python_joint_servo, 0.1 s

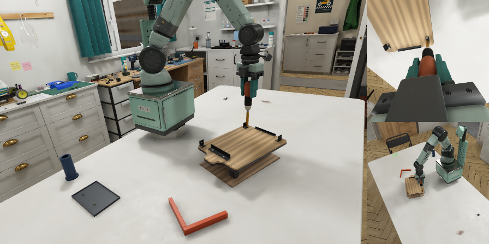R joints -37 28 -26 118 19 38 106, 398 77 232, 0 0 -100, -95 31 0, 34. Camera 717 -763 517, -57 71 -41, 80 59 -8
arm.servo_j([-0.639, 0.483, -0.461, 2.064, 0.336, 0.668, 1.847])
arm.gripper.move(0.034)

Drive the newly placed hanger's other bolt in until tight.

arm.servo_j([-0.641, 0.476, -0.462, 2.065, 0.336, 0.672, 1.848])
arm.gripper.move(0.024)
